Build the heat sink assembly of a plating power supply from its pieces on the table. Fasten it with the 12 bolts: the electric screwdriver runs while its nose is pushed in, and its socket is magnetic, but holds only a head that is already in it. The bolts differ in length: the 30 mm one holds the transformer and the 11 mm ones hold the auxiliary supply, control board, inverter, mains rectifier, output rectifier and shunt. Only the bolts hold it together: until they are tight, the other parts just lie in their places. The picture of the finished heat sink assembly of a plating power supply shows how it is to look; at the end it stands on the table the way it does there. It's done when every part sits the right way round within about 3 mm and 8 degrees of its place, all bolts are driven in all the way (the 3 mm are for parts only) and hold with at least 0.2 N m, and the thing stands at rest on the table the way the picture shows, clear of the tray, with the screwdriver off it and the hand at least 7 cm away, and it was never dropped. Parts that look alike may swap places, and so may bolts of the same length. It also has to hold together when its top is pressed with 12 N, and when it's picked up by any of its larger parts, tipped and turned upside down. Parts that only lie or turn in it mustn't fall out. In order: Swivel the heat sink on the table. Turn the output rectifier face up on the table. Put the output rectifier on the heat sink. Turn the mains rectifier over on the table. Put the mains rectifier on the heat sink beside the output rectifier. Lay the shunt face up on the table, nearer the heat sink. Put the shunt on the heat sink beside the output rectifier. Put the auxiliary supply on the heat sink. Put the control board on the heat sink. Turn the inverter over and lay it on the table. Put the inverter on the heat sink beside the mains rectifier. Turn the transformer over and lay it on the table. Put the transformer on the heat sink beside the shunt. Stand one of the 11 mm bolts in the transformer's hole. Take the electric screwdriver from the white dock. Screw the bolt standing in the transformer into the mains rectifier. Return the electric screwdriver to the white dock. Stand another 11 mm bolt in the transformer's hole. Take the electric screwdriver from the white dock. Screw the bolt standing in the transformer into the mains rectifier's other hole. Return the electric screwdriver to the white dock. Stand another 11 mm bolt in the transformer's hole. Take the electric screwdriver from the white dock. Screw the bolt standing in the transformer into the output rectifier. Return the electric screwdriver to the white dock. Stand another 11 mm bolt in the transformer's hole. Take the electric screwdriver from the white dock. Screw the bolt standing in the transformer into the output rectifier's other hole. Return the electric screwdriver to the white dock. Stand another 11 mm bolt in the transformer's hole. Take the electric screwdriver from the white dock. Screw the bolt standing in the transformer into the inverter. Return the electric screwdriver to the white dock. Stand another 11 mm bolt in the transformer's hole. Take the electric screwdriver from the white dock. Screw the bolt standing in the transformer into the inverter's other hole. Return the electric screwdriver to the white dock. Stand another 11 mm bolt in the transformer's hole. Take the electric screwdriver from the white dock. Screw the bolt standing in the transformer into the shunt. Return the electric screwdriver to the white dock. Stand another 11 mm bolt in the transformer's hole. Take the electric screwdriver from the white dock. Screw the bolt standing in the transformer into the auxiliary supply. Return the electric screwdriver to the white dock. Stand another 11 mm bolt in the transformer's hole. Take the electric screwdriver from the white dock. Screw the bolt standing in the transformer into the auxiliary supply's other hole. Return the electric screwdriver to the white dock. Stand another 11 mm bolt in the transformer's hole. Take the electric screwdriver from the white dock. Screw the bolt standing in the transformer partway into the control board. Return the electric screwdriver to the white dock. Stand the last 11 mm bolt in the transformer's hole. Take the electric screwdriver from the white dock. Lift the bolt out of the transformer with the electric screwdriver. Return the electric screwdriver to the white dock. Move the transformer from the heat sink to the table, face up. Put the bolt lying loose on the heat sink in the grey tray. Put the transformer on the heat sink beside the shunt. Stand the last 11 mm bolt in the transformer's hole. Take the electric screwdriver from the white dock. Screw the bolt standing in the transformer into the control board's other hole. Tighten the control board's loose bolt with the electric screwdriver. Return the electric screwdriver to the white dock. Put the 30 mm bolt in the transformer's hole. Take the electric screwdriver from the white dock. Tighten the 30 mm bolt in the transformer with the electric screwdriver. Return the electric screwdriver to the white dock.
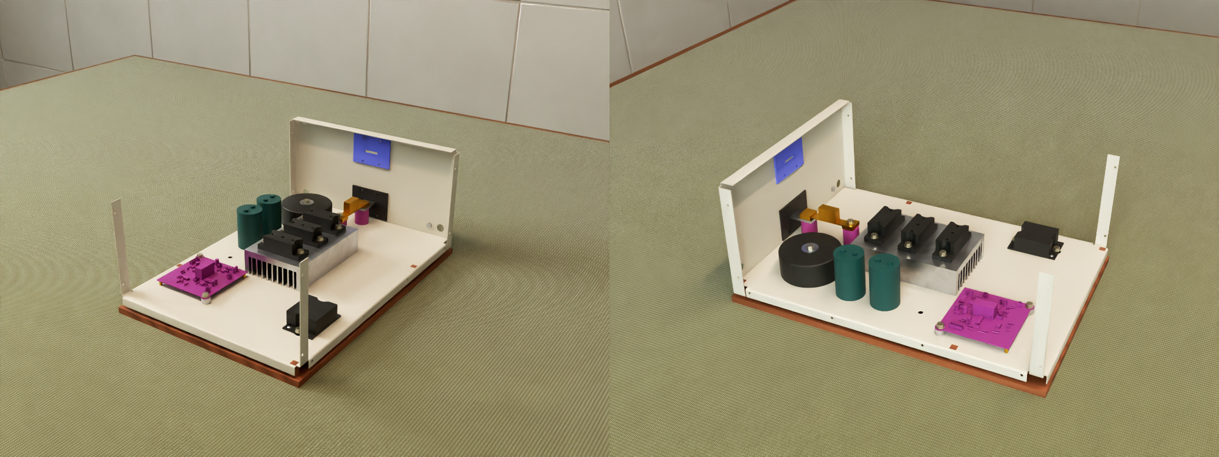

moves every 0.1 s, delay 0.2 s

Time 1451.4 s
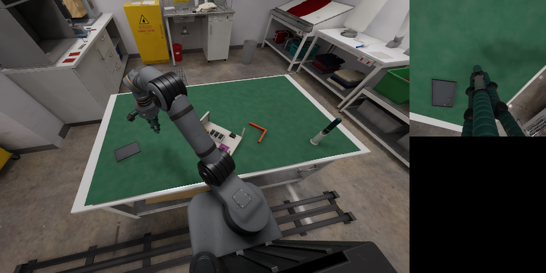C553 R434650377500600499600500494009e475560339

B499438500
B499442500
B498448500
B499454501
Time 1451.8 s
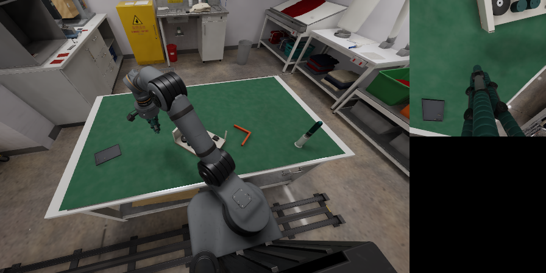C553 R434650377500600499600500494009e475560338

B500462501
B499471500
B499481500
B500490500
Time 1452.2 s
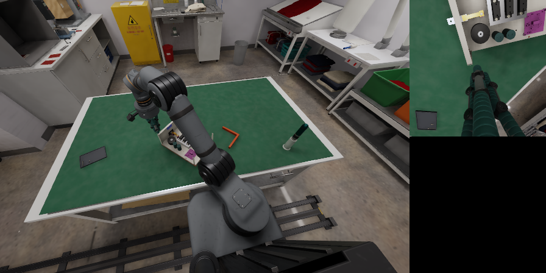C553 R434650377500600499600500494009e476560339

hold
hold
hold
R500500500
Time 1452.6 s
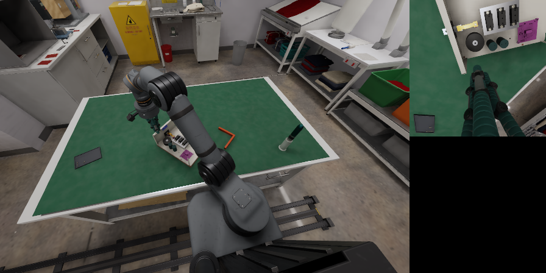C553 R434650376500600499600500494009e475560338

hold
hold
hold
hold
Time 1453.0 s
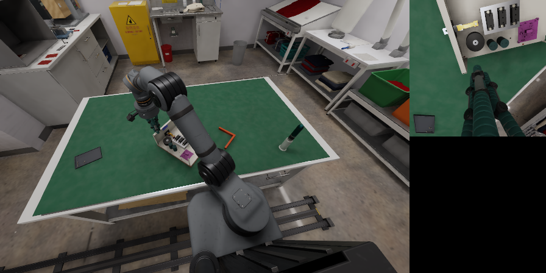C553 R434650376500600499600500494009e475560338

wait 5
R501500499503500498500
R502500498508500495500
R502500496516500489500
R502500496523500484500
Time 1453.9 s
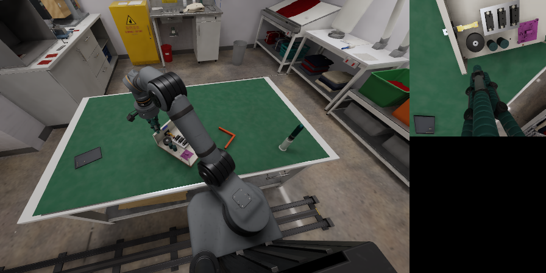C553 R434650376501600501600499494009e475559337

R502499497529500480500
R503498500533500478500
R504500505532500479500
R506504508528500482500
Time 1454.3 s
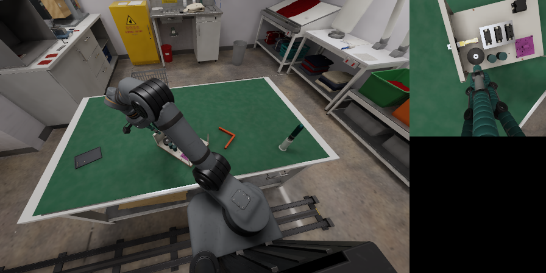C553 R436650375522592531597480490009e465558324

R506513510520499487500
R506521509513499492500
R507527508508500495500
R506531506504500497500
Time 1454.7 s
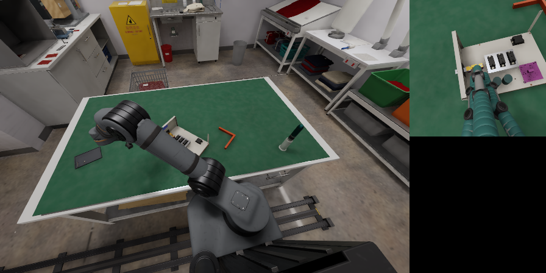C553 R438652378543565563590461479009e450568315

R504530506502500499500
R503527505
R503519503501500500500
R501512502
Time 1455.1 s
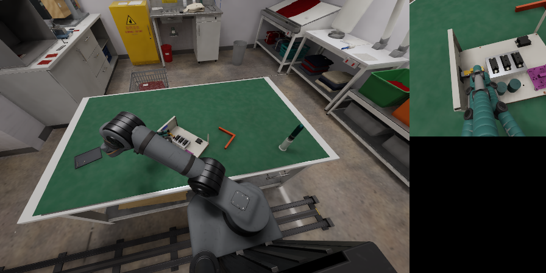C553 R441665381546557568588459475009e443579317

R500505501500499500500
hold
R500500500
hold
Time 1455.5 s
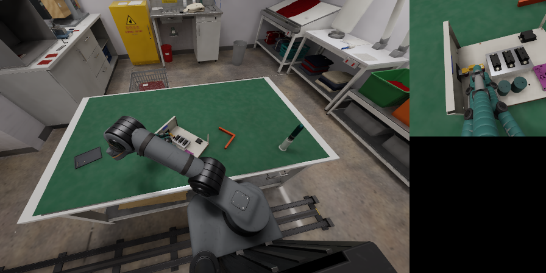C553 R442671382546556569587458475009e442584318

hold
hold
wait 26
R500501500501500499500
R499502499503500498500
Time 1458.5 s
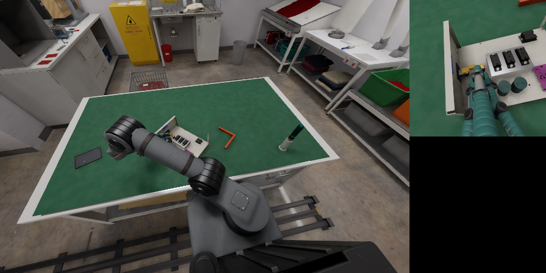C553 R441671382546556569588459475009e442583318

R498503499504500497500
R498504498505500497500
R498504499505500497500
R498504498505500497500
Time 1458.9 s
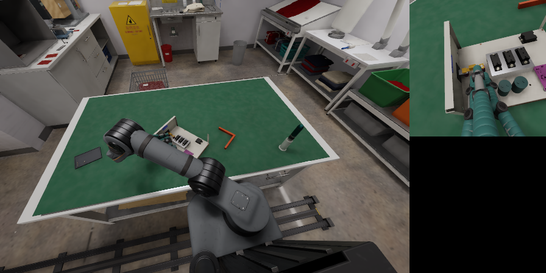C553 R441672382547552571586457474009e440587317

R499504499505500497500
R499504499506499496500
R498504499506499496500
R498504498505500497500
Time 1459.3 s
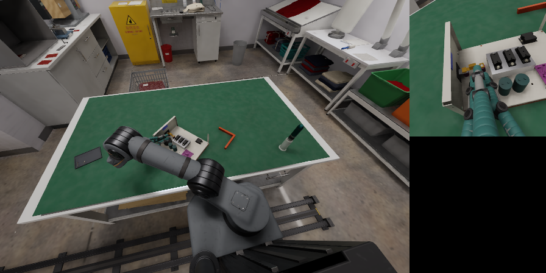C553 R440674381550545574584455470009e437593315

R498504499504500498500
R499504500503499498500
R500503500
R499503499501500499500
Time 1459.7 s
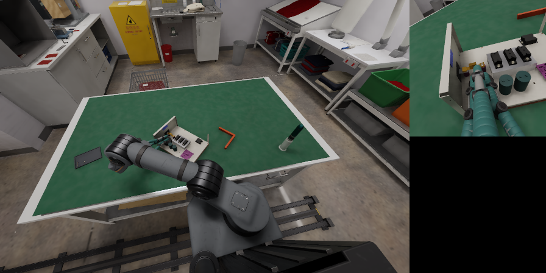C553 R440675381552536578582454467009e434601313

hold
R500502500500500500500
hold
hold
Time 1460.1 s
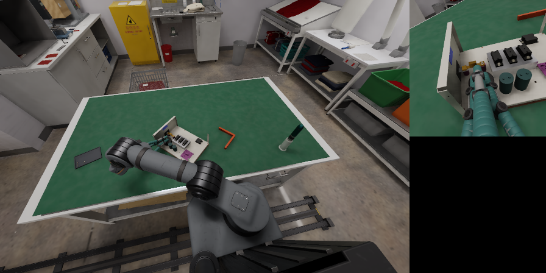C553 R439677381552534578581453466009e434604313

R500501500
hold
R500502500
hold
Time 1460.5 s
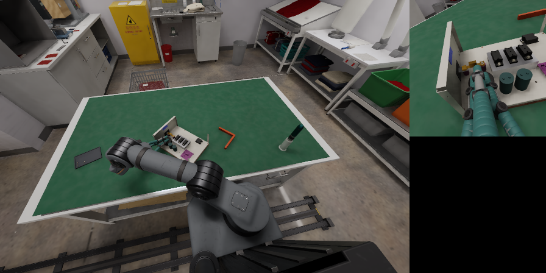C553 R440677381552534578582453467009e434604313

hold
R500501500
hold
R499501500
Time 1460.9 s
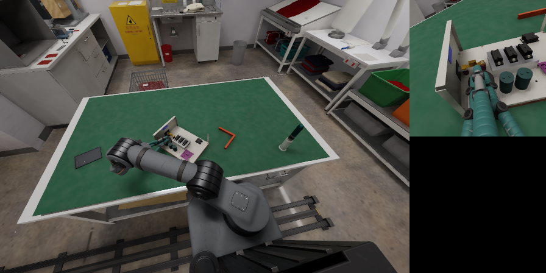C553 R440678381552534578582453466009e434604313

hold
hold
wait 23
R500500500500500500505
hold
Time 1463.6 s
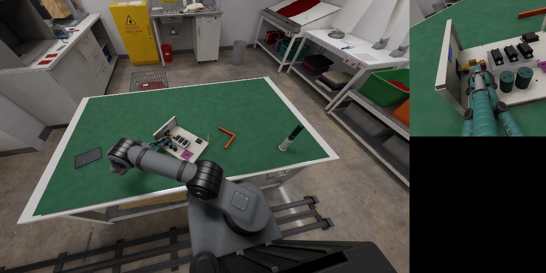C553 R439678381552534578582453467009e434605313

hold
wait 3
R500499500
R500497499
R499496498500500500506
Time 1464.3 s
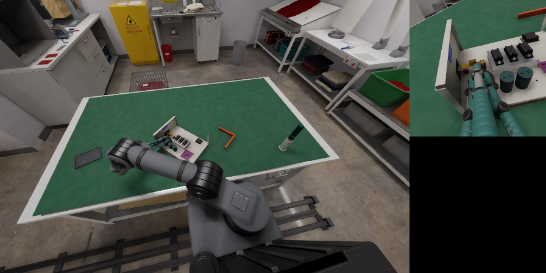C553 R439678381552534578582453467014e434605313

R498492496
R497487495
R501480496499500501500
R506473497497500502540
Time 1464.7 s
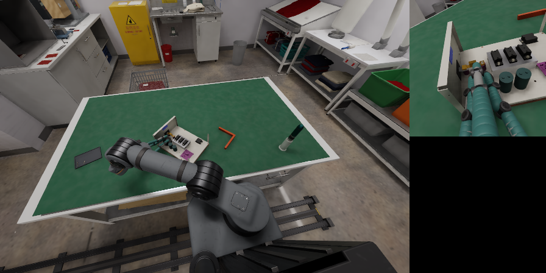C553 R439677380552534578582453467019e433603312

R513467498495501503540
R519463498494501504536
R524461499492500505500
R527460499491501505500
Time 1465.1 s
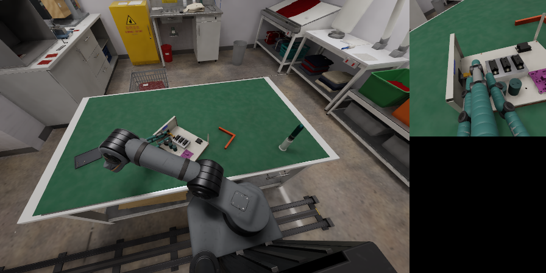C553 R441665378550539577583454469035e437588312

R528460499491501505500
R527460500491501505500
R528460500491501505500
R528460500491501505500
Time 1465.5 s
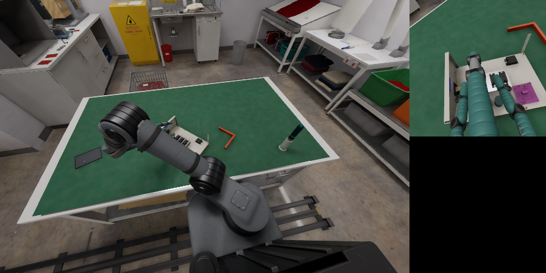C553 R452647378546553571587458475062e454563313

R531465499490502506500
R534473499489502507500
R540483499487501508500
R544492499485501509500
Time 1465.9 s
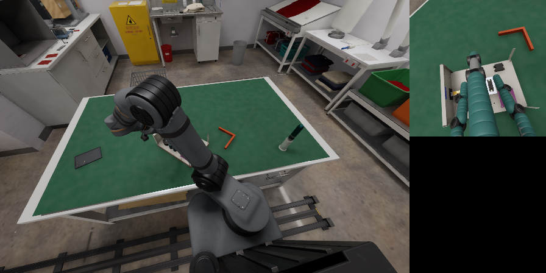C553 R465630377540567563591463481061e478546312

R547497499484501509500
R549500499483500510500
R549502498483500511500
R549501498483501511500
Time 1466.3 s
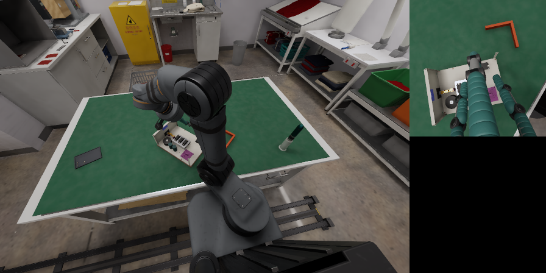C553 R483626376530584546595473487061e504540310

R549501498484501510500
R549501499485500509500
R549501498487500507500
R550501498491500505500
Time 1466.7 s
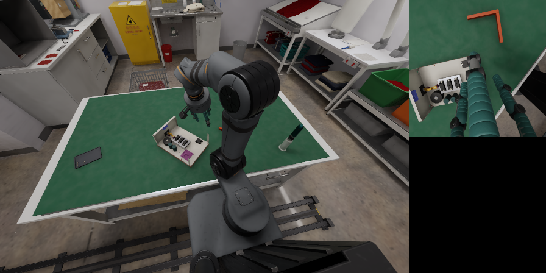C553 R505626375515596523599487493061e524539310

R549501498494500504500
R549500497495500502500
R550500498496500501500
R550501499496500502500
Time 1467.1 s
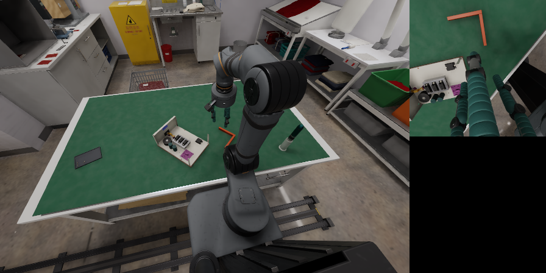C553 R526627374505599509600496494062e536539312

R551500500496500502500
R551500500497500502500
R550500500497500501500
R550500499
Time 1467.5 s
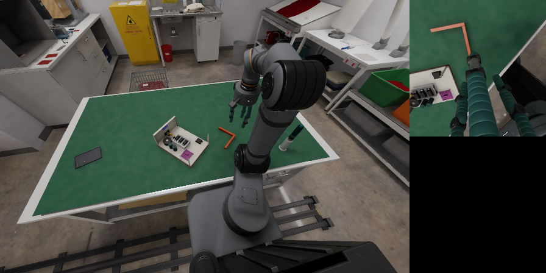C553 R548627374501600503600499495061e546539315

R551500499499500500500
R551500499
R550500500
R549500500
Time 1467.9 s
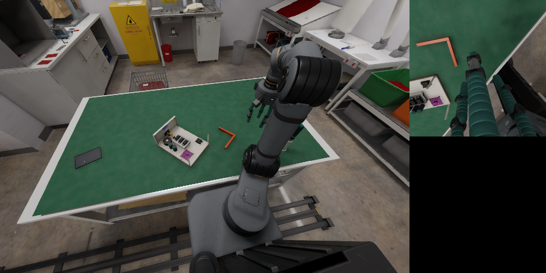C553 R571626374499600500600501495062e556540319

R549500499
R551500498
R551500499
R550500500
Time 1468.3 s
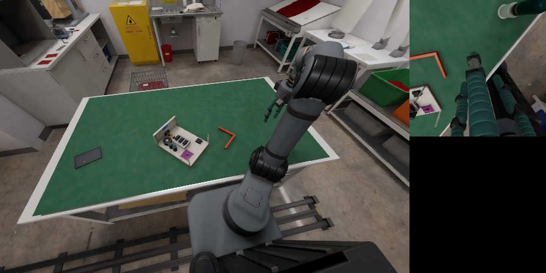C553 R592626374499600500600501495061e567541323

R549501500
R548501499
R543504499
R535508500
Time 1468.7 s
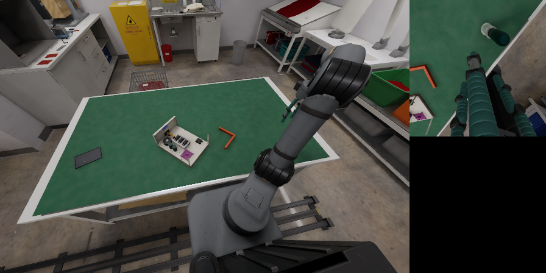C553 R615626374499600500600501495061e580546327

R523510500
R512510501
R505507501
hold
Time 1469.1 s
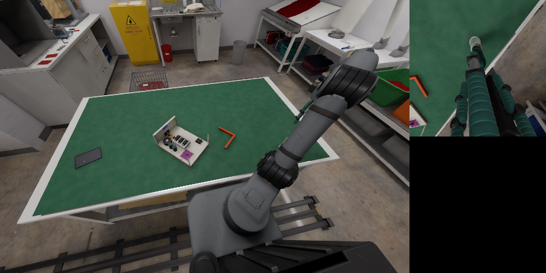C553 R630630374498600500600502495061e591551330

hold
hold
hold
hold
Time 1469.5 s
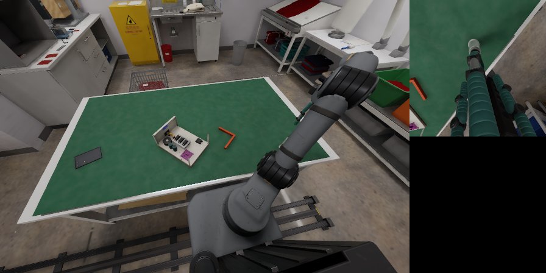C553 R631631374499600500600501495061e592551331

hold
R500501500500500500495
R500504500
R500509500
R500517500
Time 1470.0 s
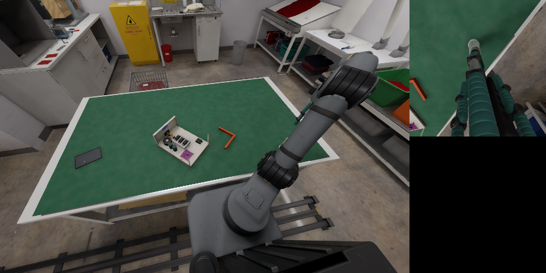C553 R631632374499600500600501495056e592551331

R499525499
R499532500500501500500
R500536500
R501535500
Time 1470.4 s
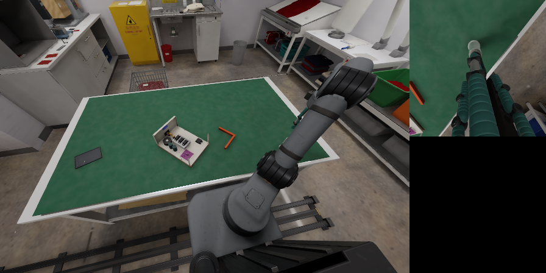C553 R631641374499600500600501495056e592552332

R501531500
R500524500
R500517500
R500510500
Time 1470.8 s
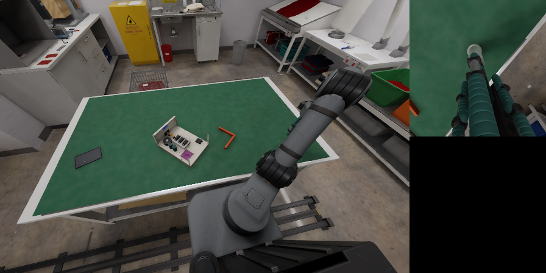C553 R631655374499600500600501494057e595555335

R500505500500500499460
R500503500500500499460
R500501500500500500460
R500500500500500500460
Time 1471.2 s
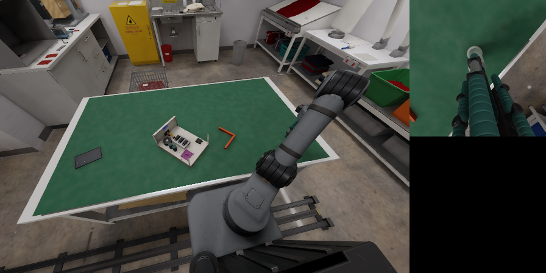C553 R631659374500600500600500494054e596557336

R500500500500500500464
hold
hold
hold
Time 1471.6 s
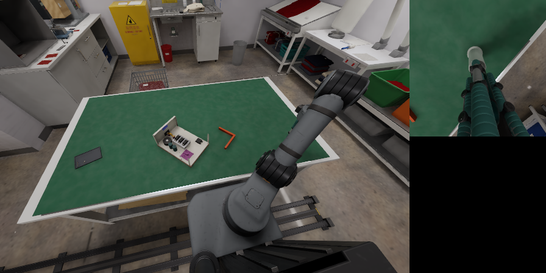C553 R631660374500600500600500494030e596557337

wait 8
R500499500
R500496500
R500490500
R500484499
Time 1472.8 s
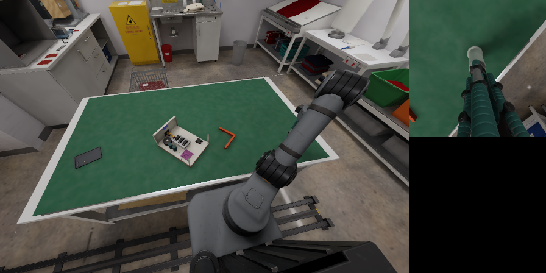C553 R631660374500600500600500494030e596557337

R500476499
R500470501
R500466501
R500465500
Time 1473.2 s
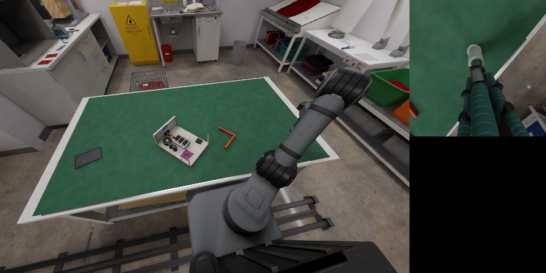C553 R631653373500600500600500494030e594555334

R499468500
R499473500
R500481501
R501488500
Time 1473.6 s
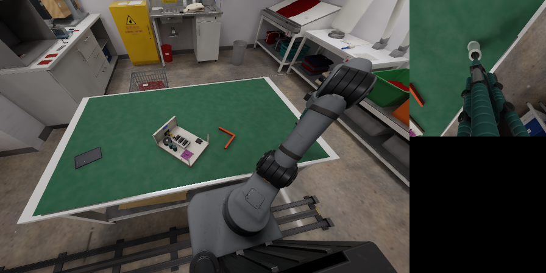C553 R631638374500600500600500494030e592552332

R500494500
hold
R500499500
hold
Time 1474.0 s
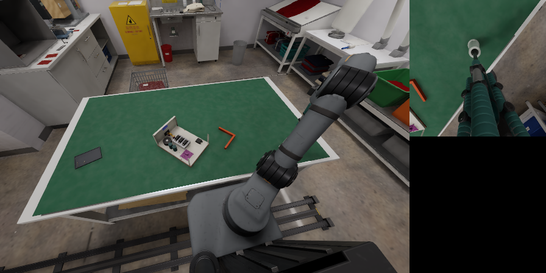C553 R631633374500600500600500494030e591551331

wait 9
R497498500
R491495500
R481490501
R469486501
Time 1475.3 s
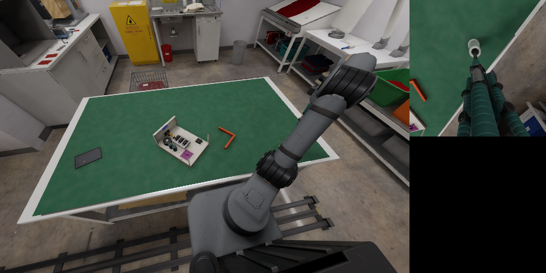C553 R630632374500600500600500494030e591551331

R460484501
R454483501
R451486501
R450490502
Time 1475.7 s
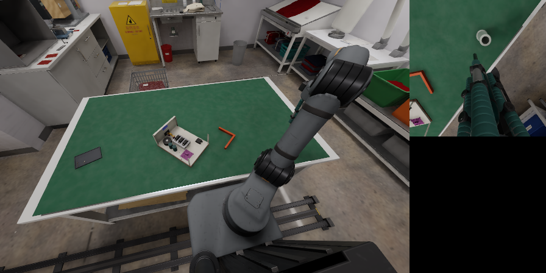C553 R616626374500600500600500494030e582546328

R449494502
R448497502
R448499502
R448499503
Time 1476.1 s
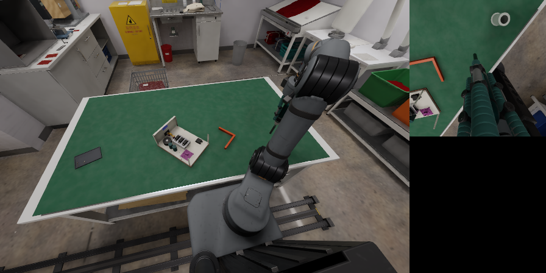C553 R594623375500600500600500494030e568542324

R448499503
R448499502
R448499502
R448499501
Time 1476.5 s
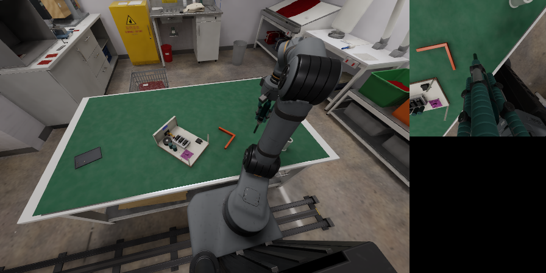C553 R571623376500600500600500494030e556540320

R449499501
R449499501
R449499501500499500500
R448499502
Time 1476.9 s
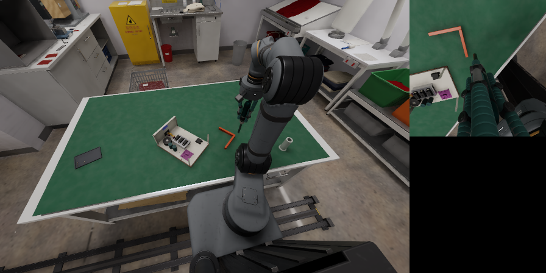C553 R548623376500600499600500494030e546539319

R448498503
R449498503
R449499503
R449499503
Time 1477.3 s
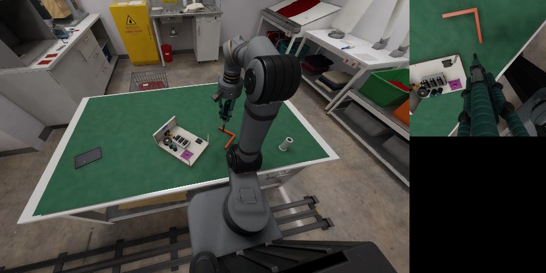C553 R528623377501600499600499495030e536539320

R448500502
R448500501
R449499501
R450499502501500501500
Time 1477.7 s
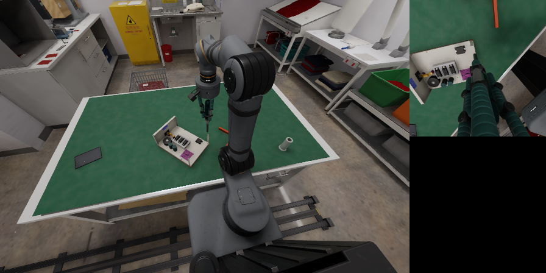C553 R503623378501600499600499495030e526540324

R449500502
R448500502
R449501502501500500500
R450505502
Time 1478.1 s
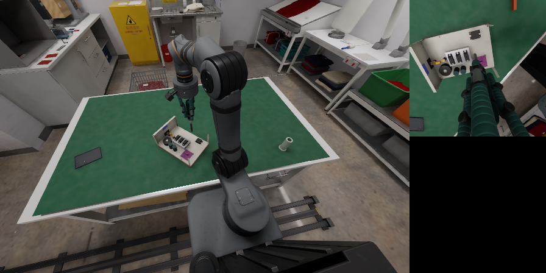C553 R480623379501600499600499495030e513543329

R453513502
R458521503
R461528503
R463532502
